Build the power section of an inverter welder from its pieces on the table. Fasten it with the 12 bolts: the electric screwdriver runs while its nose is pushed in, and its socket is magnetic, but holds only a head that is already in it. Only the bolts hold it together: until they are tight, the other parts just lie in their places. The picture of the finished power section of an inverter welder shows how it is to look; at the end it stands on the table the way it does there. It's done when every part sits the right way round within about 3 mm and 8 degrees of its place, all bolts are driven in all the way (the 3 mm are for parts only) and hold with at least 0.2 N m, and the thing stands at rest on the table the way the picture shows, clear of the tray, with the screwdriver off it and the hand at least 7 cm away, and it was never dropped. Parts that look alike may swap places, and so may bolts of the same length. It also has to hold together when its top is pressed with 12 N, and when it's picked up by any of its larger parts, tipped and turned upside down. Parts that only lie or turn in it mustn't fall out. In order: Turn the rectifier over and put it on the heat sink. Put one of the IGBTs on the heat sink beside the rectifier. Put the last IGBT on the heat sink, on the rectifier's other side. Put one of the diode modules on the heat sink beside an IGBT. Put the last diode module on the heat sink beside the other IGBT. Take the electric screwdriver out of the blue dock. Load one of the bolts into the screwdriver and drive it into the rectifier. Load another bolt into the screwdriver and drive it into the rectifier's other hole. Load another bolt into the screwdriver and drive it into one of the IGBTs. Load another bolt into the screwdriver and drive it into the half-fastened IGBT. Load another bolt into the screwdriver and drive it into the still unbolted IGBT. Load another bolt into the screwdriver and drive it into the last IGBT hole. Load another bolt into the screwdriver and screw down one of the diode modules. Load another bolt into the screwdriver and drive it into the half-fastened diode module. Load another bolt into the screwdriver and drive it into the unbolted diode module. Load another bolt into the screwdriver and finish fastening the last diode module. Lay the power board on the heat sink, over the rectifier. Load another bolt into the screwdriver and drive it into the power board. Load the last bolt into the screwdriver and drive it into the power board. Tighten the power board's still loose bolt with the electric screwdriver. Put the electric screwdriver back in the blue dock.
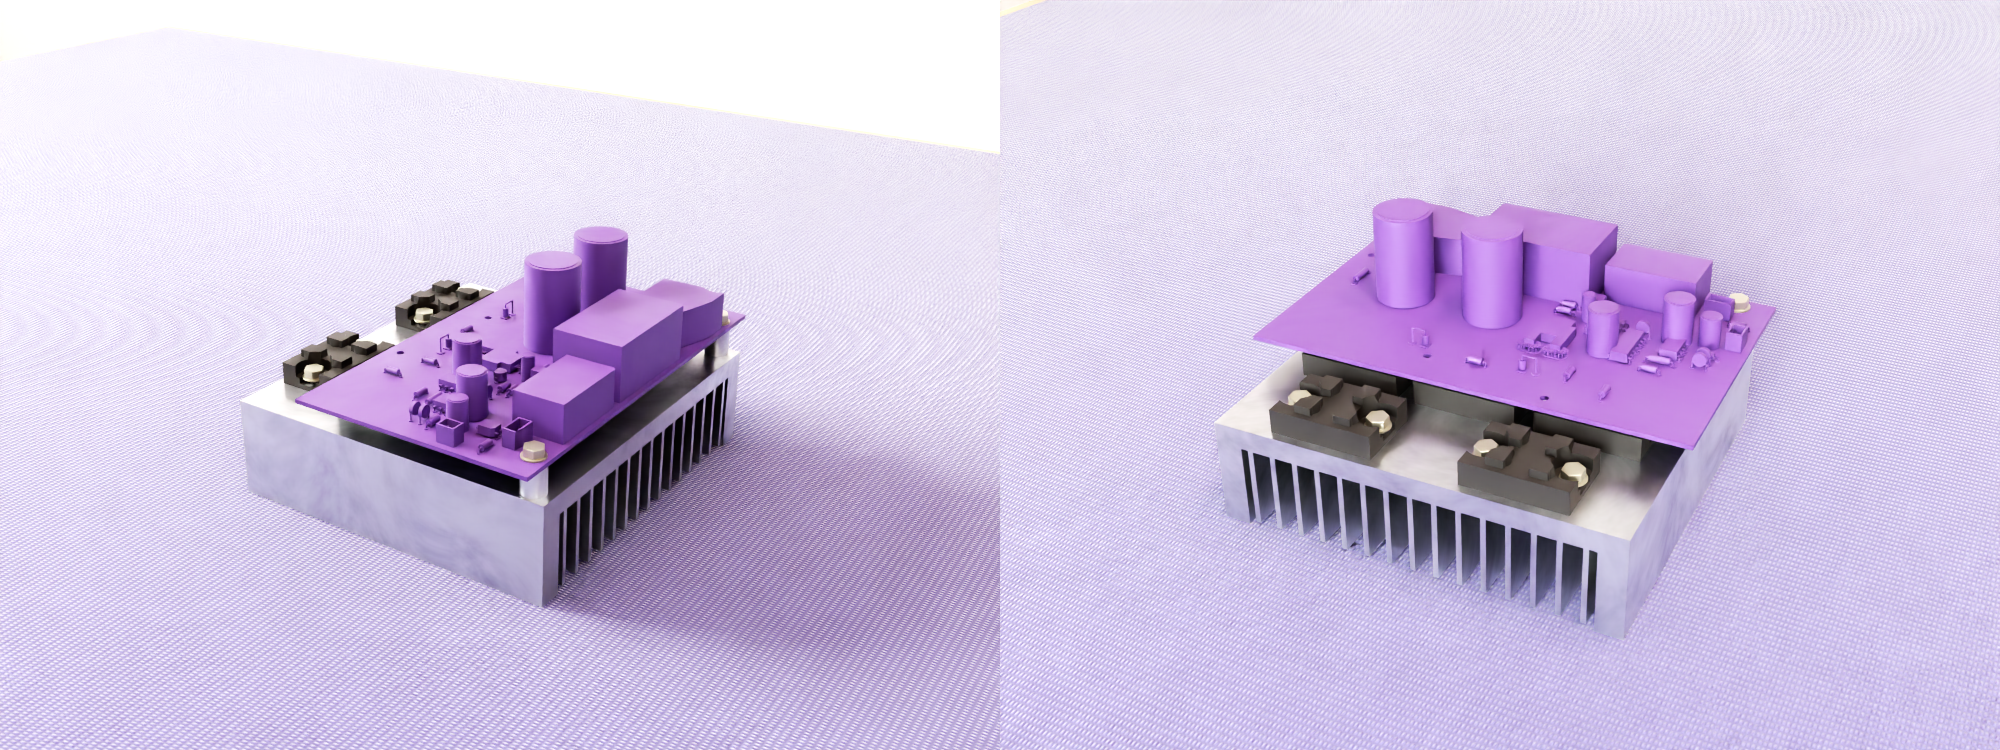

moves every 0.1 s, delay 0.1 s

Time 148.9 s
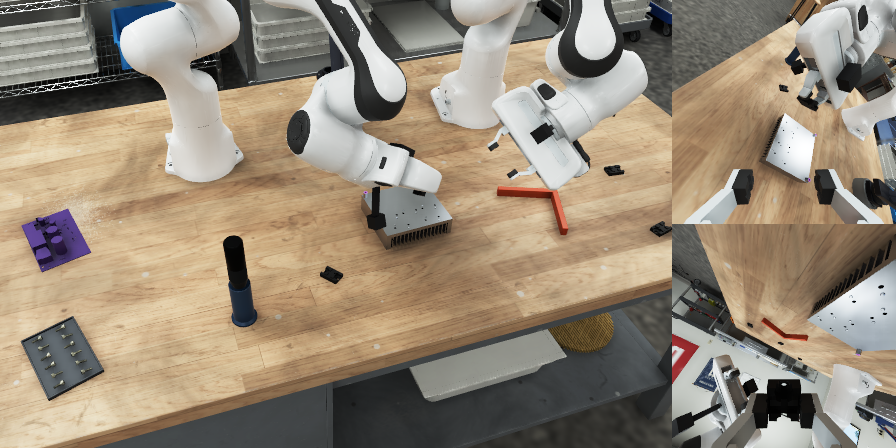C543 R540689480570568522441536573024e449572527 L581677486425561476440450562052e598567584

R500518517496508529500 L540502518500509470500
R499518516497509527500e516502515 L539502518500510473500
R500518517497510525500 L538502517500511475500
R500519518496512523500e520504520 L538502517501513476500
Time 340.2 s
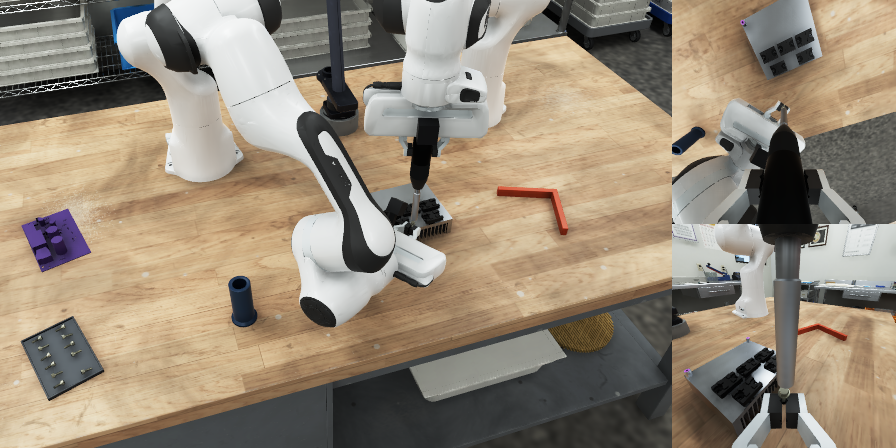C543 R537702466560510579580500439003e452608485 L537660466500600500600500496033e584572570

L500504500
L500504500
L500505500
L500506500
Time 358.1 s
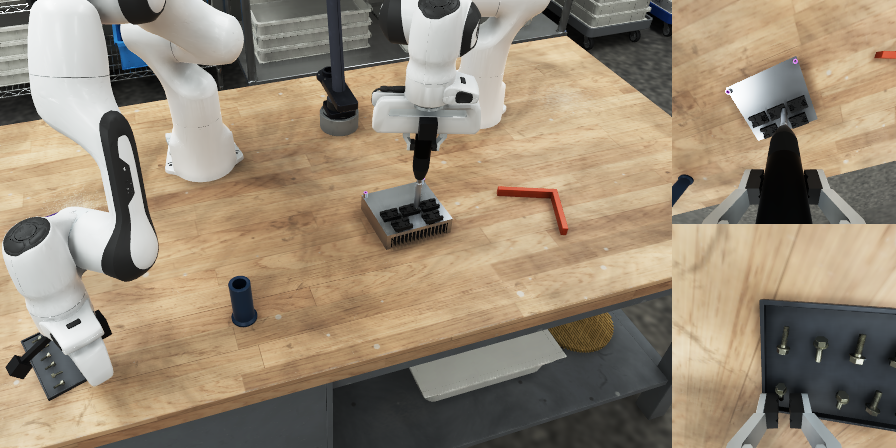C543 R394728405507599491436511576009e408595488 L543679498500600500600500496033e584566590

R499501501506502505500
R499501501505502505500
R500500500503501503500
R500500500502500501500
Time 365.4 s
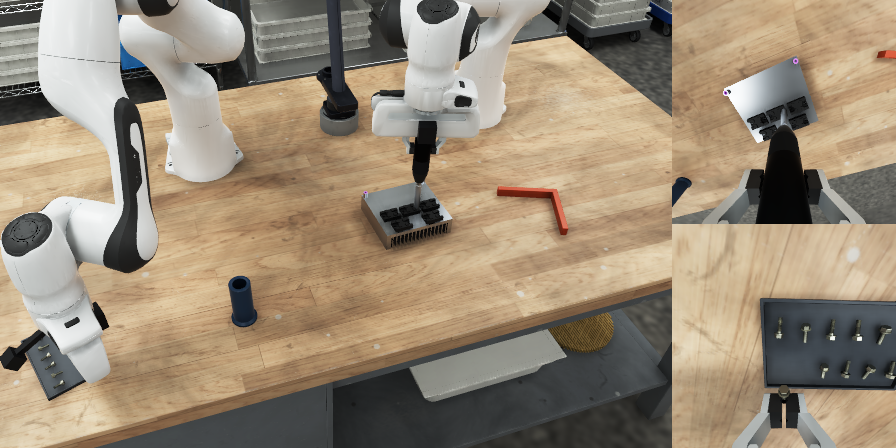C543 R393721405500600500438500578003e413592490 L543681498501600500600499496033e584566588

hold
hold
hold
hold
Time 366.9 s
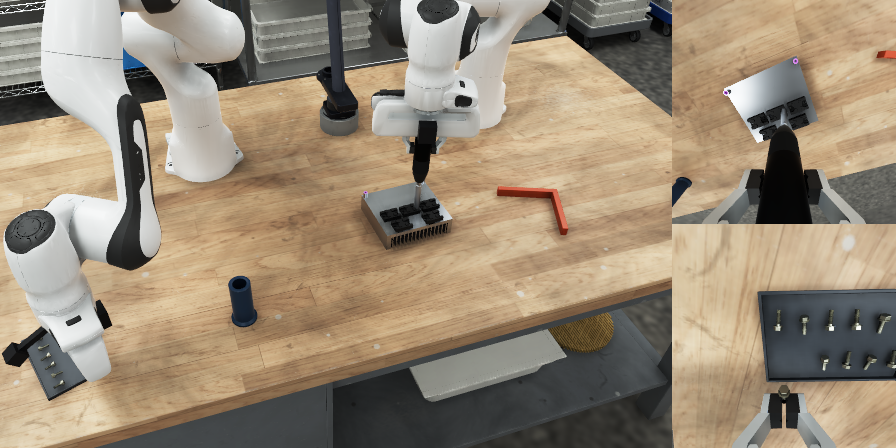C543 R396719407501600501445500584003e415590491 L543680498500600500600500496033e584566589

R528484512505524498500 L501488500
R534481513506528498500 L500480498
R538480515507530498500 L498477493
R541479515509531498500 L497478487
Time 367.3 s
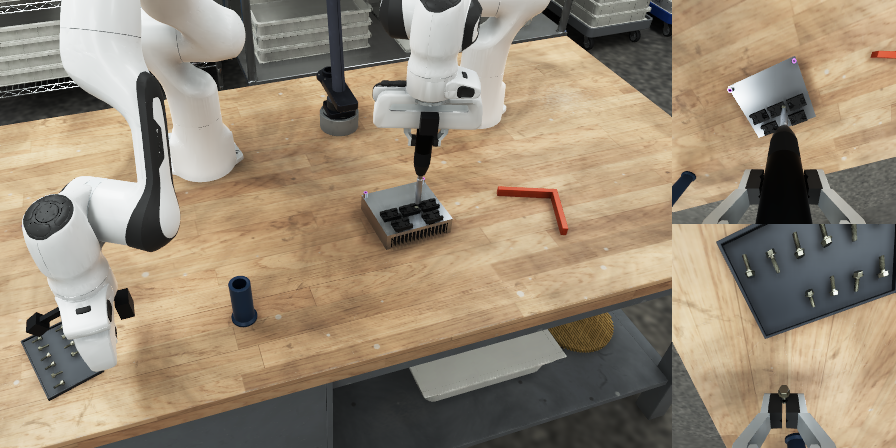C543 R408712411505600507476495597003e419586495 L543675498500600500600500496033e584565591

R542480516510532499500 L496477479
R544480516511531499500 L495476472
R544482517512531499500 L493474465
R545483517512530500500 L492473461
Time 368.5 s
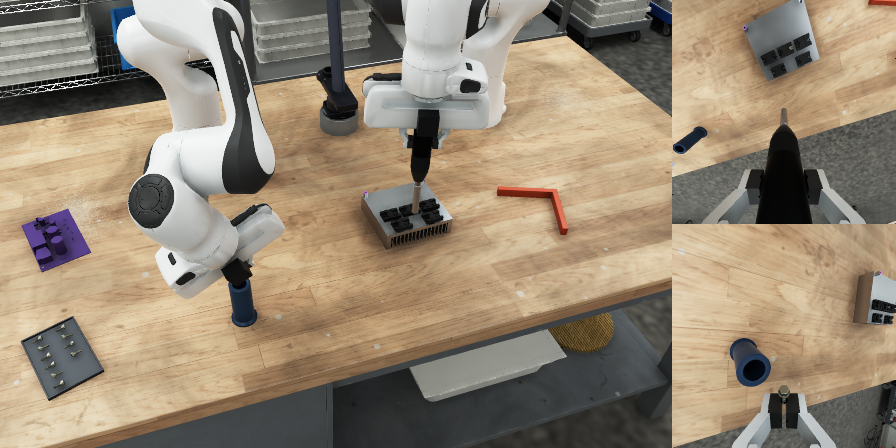C543 R467693435532584544585454526003e435578507 L537656466500600500600500496033e584572571

R551496520523521503500 L500502500
R551498520523520503500
R551501519524518503500
R552504520525516502500
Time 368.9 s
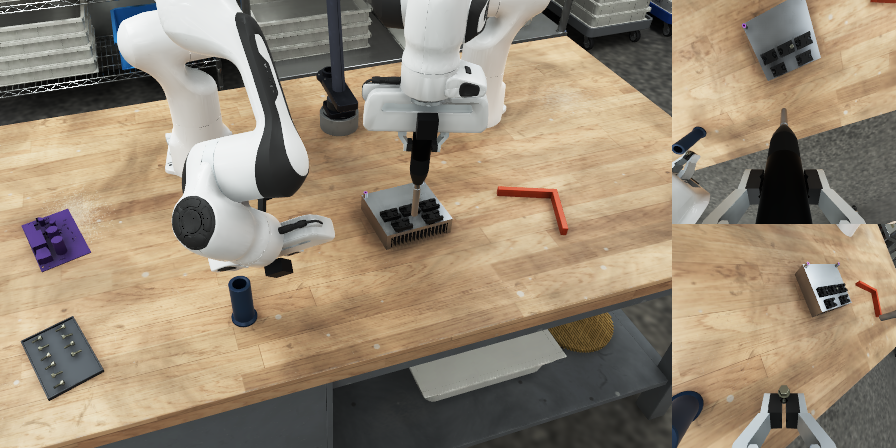C543 R485692443541571557589456489003e439580505 L537657466500600500600500496033e584572571

R550506520526514502500
R550506520526512502500
R549508520526511502500
R548510520525509501500
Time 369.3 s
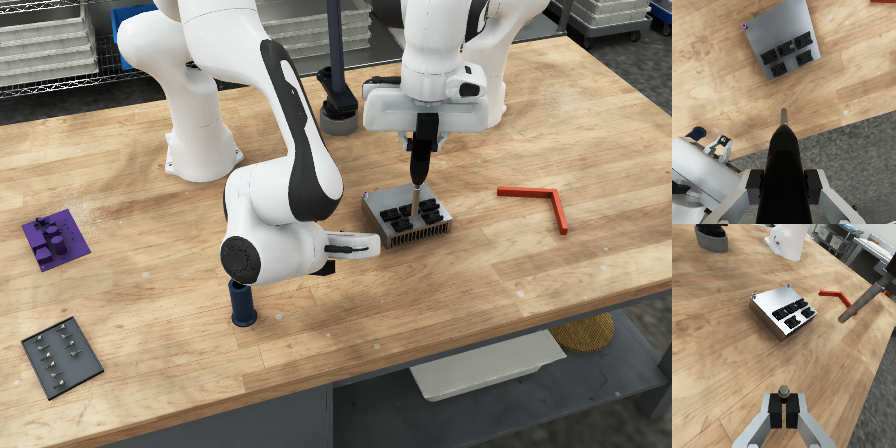C543 R506694451551550570586471458003e445587498 L537657466500600500600500496033e584572571

R547512520525508500500
R545512520524506500500
R541512519522505499500
R536510517518503499500
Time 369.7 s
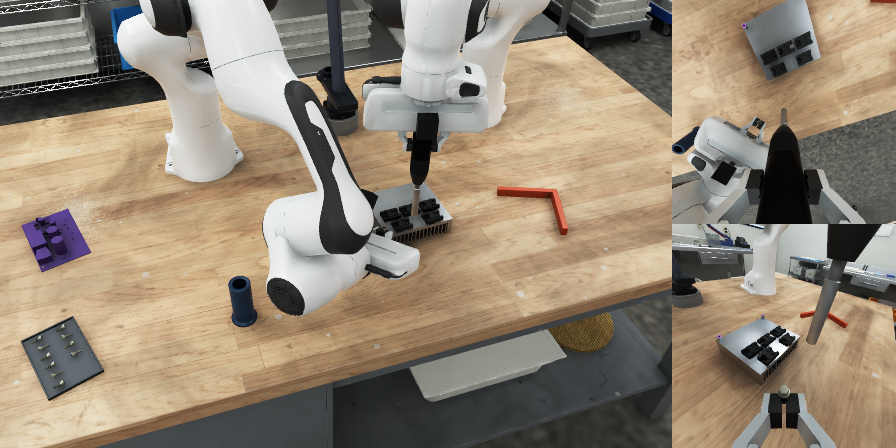C543 R527699461558522579581493442003e452601490 L537657466500600500600500496033e584572571

R528509514513503499500
R521506511508502499500
R512504507504501499500
R506502504
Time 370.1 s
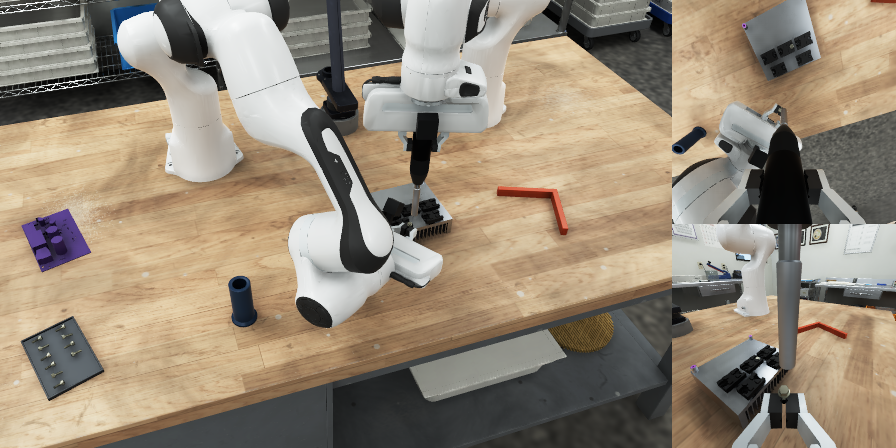C543 R536702465560510579580500440003e456608487 L537657466500600500600500496033e584572571

R502501502
hold
hold
R500500500
hold
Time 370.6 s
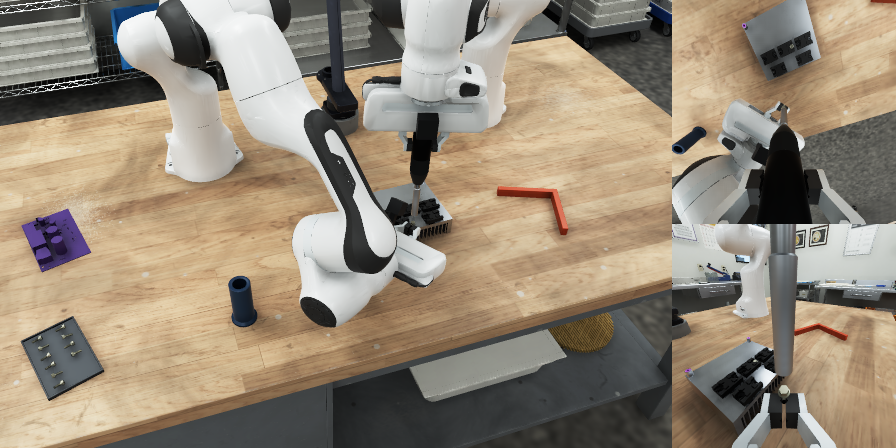C543 R537702466560510579580500440003e456608487 L537657466500600500600500496033e584572571

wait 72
L500500500
L500502499
L500504499
L500506499
L500507499
L500506500
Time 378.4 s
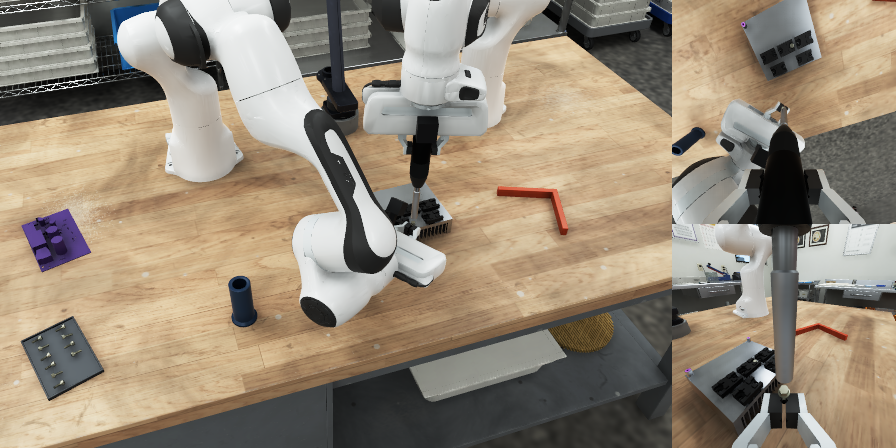C543 R537702466560510579580500440003e456608487 L537659466500600500600500496033e584573570

L500505500
L500504500
L500505500
L500504500
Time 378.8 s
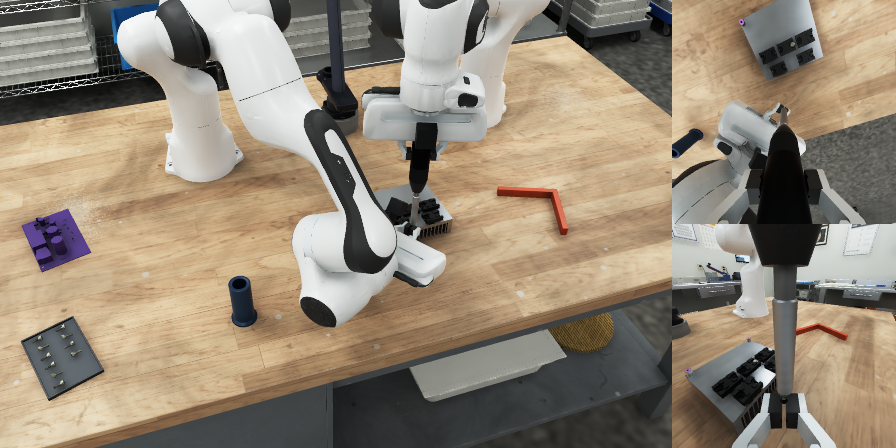C543 R537702466560510579580500440003e456608487 L537661466500600500600500496033e584573569

L500506500
L500507500
L500507501
L500506501
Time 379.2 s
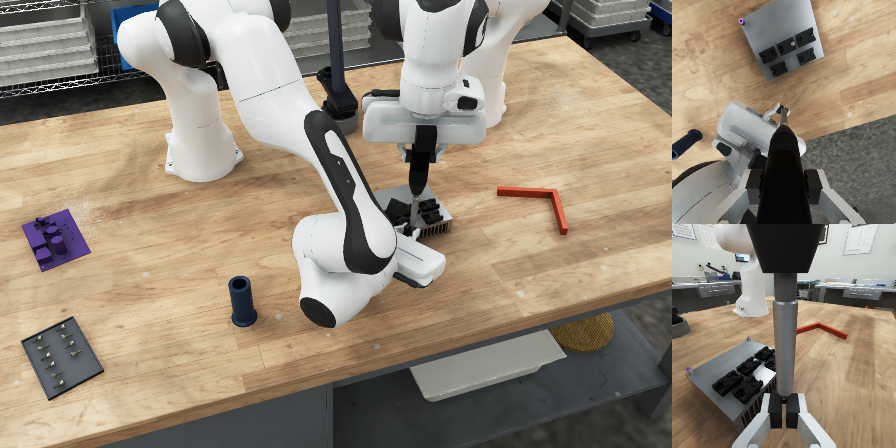C543 R537703466560511579580500440003e456608487 L536662465500600500600500496033e584573569

hold
L500504500
R500498500500500500507
L501502500
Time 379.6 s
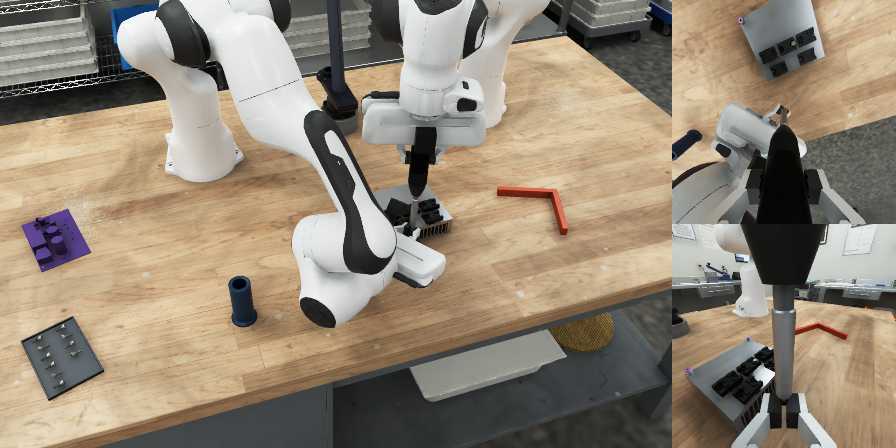C543 R537702466560510579580500440003e456608487 L536663465500600500600500496033e584573568

L501501501
L501500500
L500499500
L500500500
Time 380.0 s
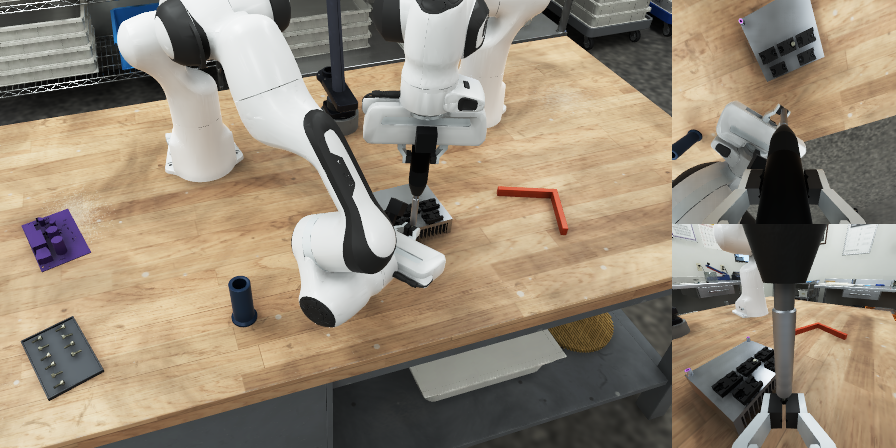C543 R537702466560510579580500439003e456608487 L536662465500600501600500496033e584573569

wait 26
L500500500500500500500
hold
hold
hold
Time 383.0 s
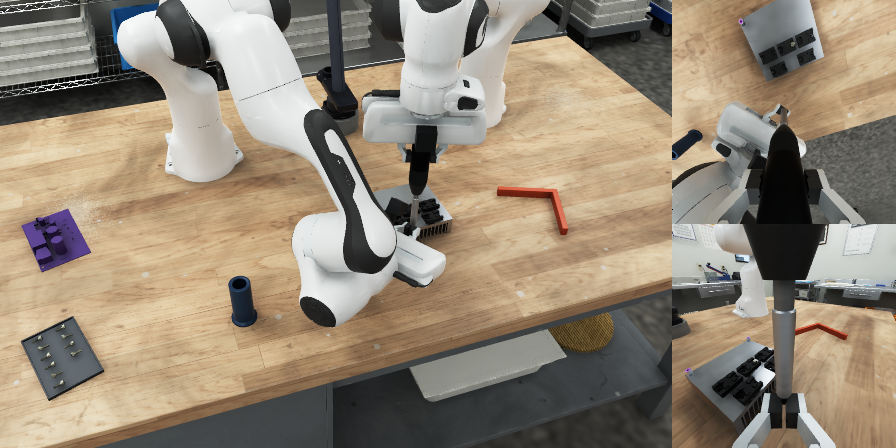C543 R537702466560510579580500440003e456608487 L537662466500600501600500496033e584573569

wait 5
R500500500500500500514
R500500500500500500513
hold
hold
hold
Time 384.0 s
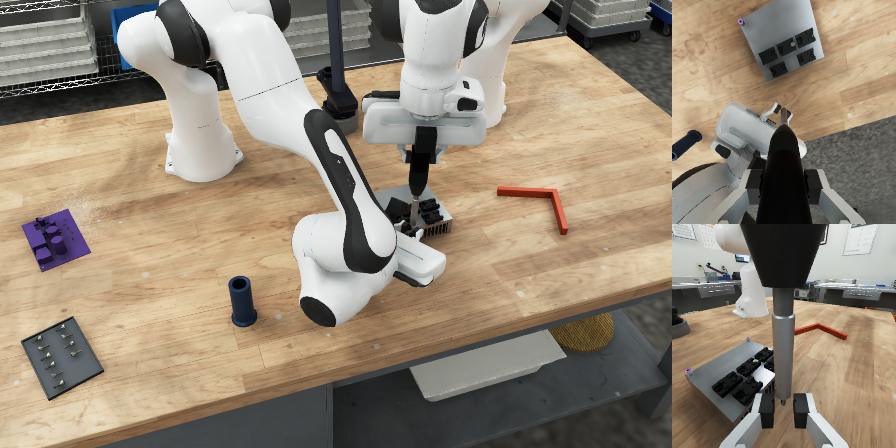C543 R537702466560510579580500440016e456608487 L537663466500600501600500496033e584573568

R499500499 L500497500
R497500497 L500496500
R494499494 L500494500
R490498491499500499500e499500500 L500492501
R485495489496499498500 L500492505
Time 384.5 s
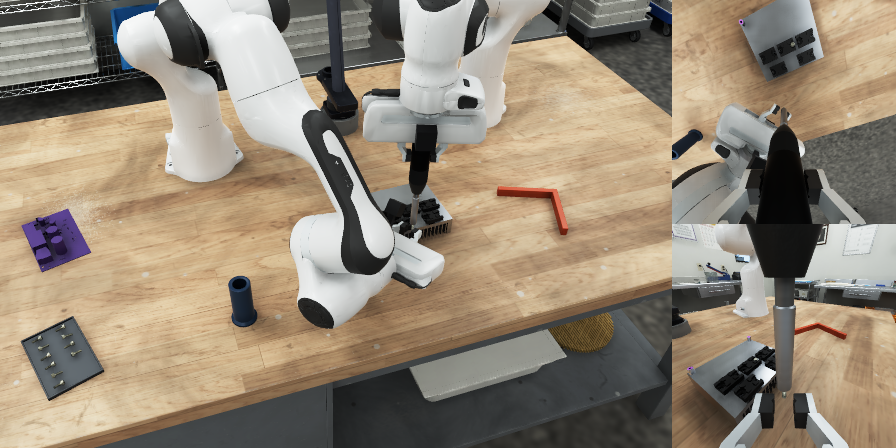C543 R535702464560510579580500439016e455608487 L537661466500600501600500496033e584573569

R480492488493498496500 L500494511
R474488488489498495500 L499499520
R471486489486498494503 L498504528
R467483490483497493500 L498508535
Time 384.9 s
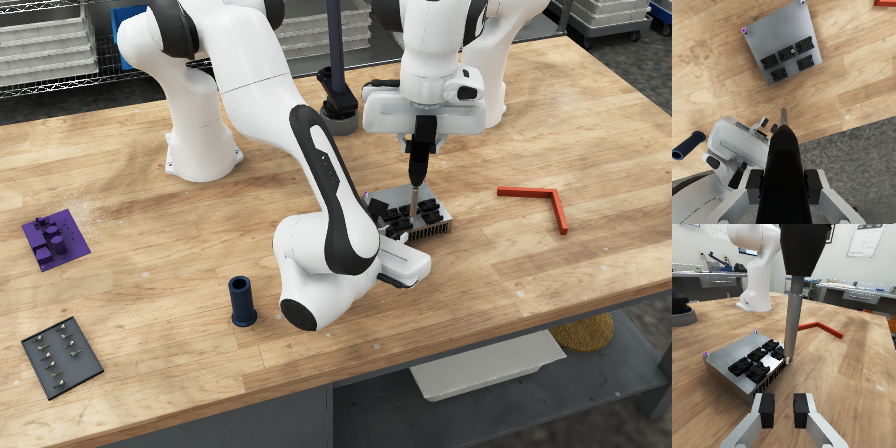C543 R527699460559515579580490441016e452604488 L536660470500600500600500496033e584571573

R462484491481495492497 L499511539
R459482490479494491497 L499513538
R457482491478492491500 L498515535
R454483490477491491497 L499516528
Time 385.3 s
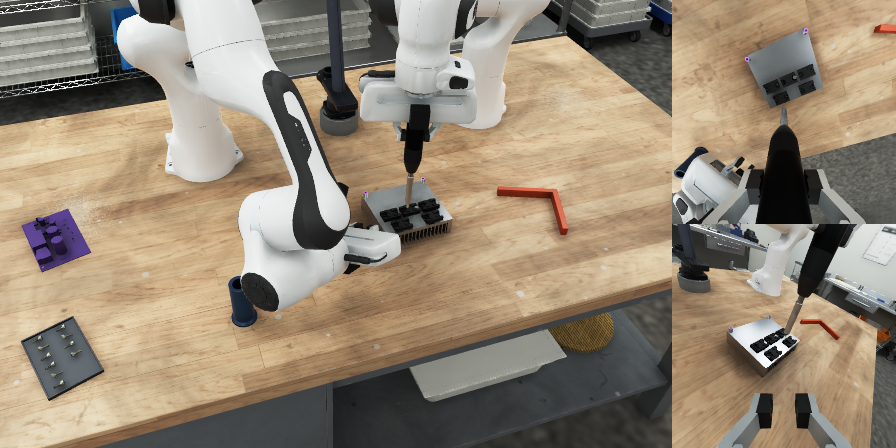C543 R510691455557531576581462455015e444590495 L536665487500600500600500496033e583566587

R453485489476490490500 L499516521
R451488488476489490500 L500515512
R451490488475487491500 L500514506
R450492489476486492507 L500511502
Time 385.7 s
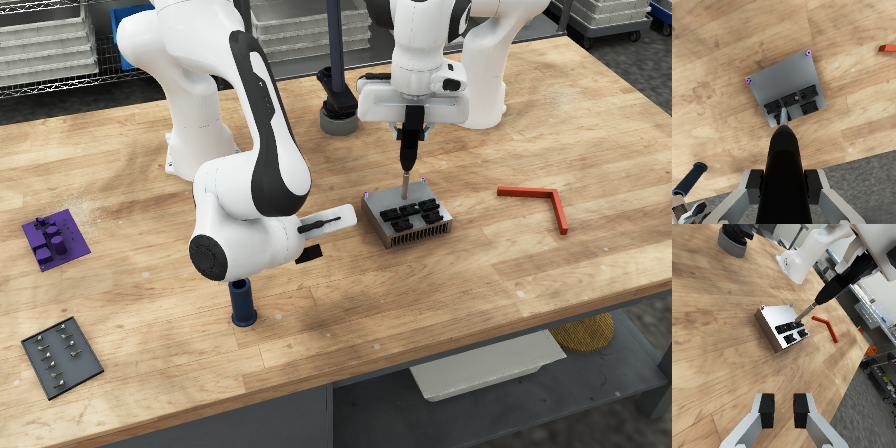C543 R493686451553546571578441479016e438583500 L535671494500600500600500496033e583566589

R452493489476485492500 L500508501
R451497488477485493507 L500504500
R451499487477484493507 L500502500
R450501487478482494507 L500501500
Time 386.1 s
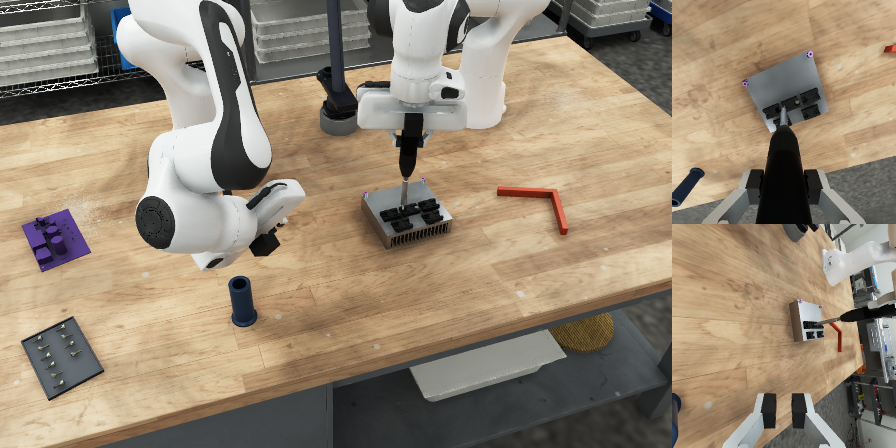C543 R470683446546565561569431522010e430576509 L535675495500600500600500496033e583566587

R450503486478481495500
R450505486479481496500
R450507487479480496500
R449509487480479497500
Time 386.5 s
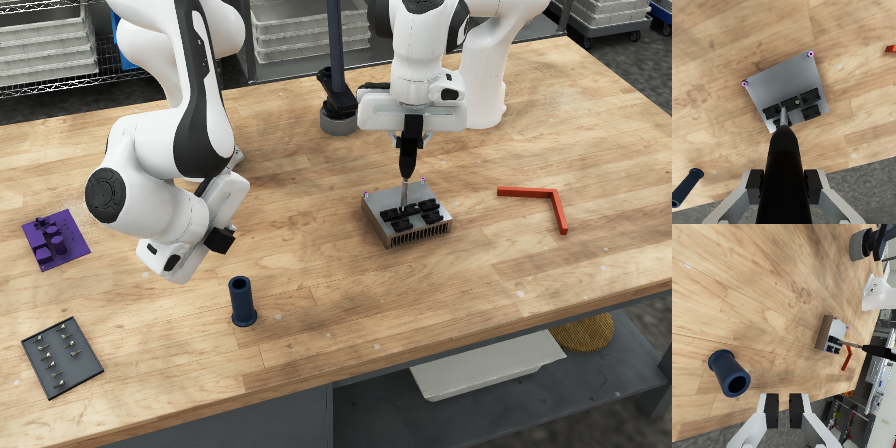C543 R449684440537579550551438560009e426573513 L535676495500600501600500496033e583566587

R449512488481479498500
R450515488481479499500
R451517488482478500500
R452518488483478501500
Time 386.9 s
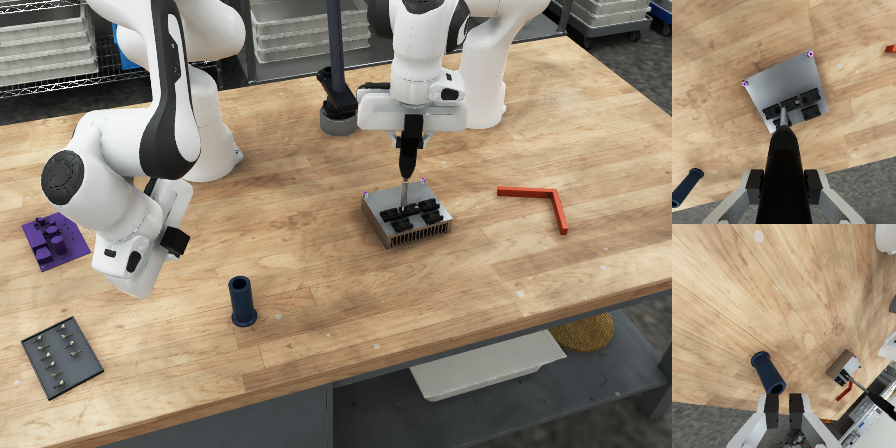C543 R431689436528588538529454584009e423573514 L535676495500600501600500496033e583566587

R453521489484478501500
R454522489485478502500
R455525489486478503500
R457525489486478504500
